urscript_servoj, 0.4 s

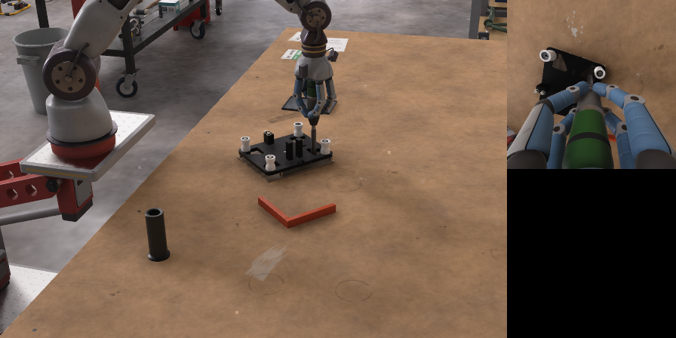R joints -22 35 97 0 48 45, 833 219 147, 0 0 -100, 92 -38 0, 4, tips 21 -10 144, 18 10 145, -18 3 145, -18 -7 146. Torso joints 375. Base. Camera 1271 -1524 928, -29 84 -46, 95 31 -4
servoj([-0.3856, 0.6065, 1.6982, 0.0000, 0.8391, 0.7801])
rq_move(247)
set_thumb([0.021, -0.010, 0.144])
set_index([0.018, 0.010, 0.145])
set_middle([-0.018, 0.003, 0.145])
set_ring([-0.018, -0.007, 0.146])
set_torso([0.375])
set_base([0.000, 0.000, 0.0000])

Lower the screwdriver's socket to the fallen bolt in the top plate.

servoj([-0.3767, 0.6192, 1.6844, -0.0001, 0.8414, 0.7718])
rq_move(255)
set_thumb([0.019, 0.011, 0.132])
set_index([0.018, -0.023, 0.124])
set_middle([-0.018, -0.028, 0.122])
set_ring([-0.018, 0.026, 0.123])
set_base([0.000, 0.000, 0.0001])
